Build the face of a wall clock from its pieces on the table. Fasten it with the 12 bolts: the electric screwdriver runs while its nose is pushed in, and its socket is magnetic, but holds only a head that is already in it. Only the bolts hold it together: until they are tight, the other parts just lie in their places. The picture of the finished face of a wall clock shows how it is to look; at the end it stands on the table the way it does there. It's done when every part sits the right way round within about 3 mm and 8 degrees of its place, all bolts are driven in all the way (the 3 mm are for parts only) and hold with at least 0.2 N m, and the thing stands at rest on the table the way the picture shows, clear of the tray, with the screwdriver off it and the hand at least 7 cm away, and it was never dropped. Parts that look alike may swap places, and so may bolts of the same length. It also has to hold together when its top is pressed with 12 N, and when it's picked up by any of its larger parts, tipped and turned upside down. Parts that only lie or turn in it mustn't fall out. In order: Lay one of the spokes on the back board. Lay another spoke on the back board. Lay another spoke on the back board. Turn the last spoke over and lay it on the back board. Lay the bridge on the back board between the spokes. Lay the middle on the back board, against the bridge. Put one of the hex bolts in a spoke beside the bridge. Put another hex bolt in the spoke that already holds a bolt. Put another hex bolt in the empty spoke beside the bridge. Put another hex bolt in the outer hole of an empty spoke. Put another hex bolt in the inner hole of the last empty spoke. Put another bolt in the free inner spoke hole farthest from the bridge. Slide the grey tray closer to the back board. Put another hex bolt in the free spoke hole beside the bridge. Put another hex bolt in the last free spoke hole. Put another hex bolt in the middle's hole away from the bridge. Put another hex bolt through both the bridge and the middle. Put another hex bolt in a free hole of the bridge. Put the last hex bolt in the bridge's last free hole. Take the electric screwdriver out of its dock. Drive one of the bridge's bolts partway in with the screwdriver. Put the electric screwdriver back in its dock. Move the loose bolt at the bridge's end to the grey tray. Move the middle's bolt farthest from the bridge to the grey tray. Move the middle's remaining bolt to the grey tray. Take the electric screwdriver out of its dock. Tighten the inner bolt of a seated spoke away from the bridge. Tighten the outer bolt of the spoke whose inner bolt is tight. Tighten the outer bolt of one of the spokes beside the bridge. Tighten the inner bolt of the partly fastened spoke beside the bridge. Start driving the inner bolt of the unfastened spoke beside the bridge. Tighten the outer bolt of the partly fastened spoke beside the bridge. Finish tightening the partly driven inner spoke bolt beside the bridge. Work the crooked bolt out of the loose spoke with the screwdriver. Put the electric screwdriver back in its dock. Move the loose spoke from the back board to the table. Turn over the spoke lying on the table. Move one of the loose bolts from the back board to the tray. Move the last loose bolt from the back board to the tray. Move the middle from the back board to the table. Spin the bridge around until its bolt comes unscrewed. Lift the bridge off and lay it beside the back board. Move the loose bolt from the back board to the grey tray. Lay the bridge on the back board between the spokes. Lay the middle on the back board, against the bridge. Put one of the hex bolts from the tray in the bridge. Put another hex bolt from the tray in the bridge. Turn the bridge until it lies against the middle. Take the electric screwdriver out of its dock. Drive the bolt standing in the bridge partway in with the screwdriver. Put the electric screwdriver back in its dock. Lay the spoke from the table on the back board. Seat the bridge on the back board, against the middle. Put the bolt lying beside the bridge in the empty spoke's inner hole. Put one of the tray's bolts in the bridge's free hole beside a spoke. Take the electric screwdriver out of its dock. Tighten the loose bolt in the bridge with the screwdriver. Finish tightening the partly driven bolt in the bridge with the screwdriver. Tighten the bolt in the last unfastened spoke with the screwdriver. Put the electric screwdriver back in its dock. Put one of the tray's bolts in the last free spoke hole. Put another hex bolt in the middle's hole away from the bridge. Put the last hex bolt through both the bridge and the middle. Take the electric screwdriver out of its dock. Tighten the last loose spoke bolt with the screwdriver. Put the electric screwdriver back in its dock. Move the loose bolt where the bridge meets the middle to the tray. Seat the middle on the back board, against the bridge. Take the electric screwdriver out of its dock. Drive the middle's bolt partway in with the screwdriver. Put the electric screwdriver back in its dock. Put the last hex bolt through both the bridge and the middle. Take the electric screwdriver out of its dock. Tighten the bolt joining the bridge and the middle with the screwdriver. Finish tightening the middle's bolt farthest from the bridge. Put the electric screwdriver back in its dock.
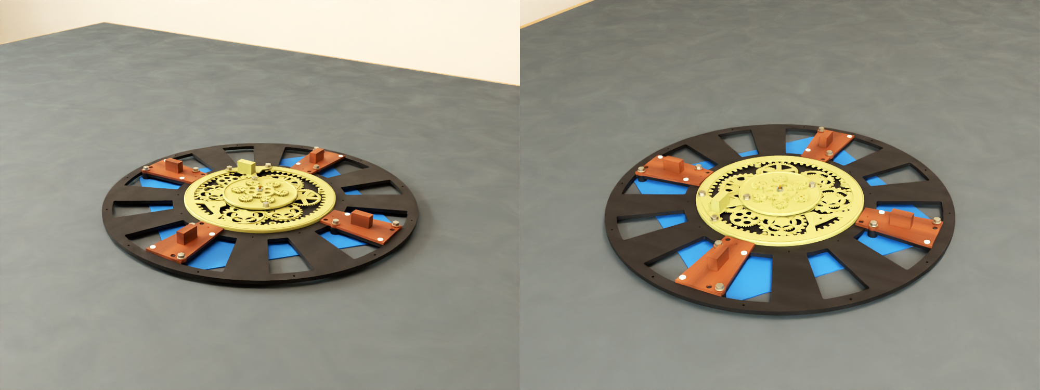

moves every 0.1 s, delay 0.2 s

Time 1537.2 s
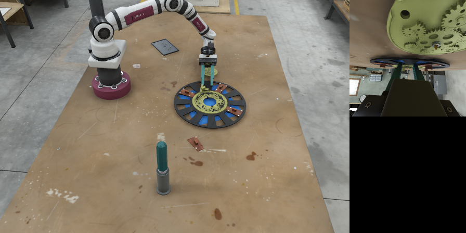C543 R540695509496554416600498494029

hold
hold
hold
hold
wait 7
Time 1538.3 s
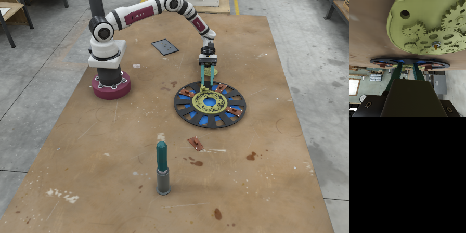C543 R540695509496554416600498494029

hold
hold
hold
hold
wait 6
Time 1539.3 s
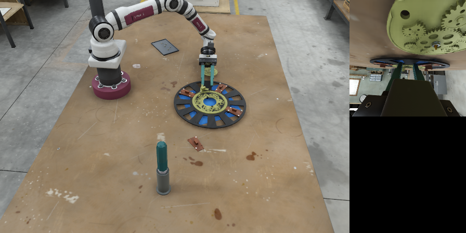C543 R540695509496554416600498494029

hold
R497504498501500507500
hold
R497505498501499507500
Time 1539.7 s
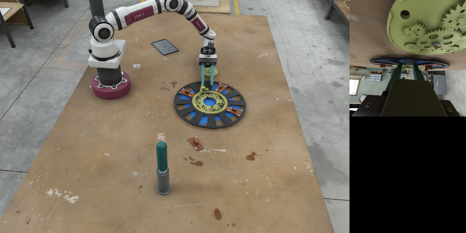C543 R540695509496554416600498494029

hold
hold
R497505498501500507500
hold
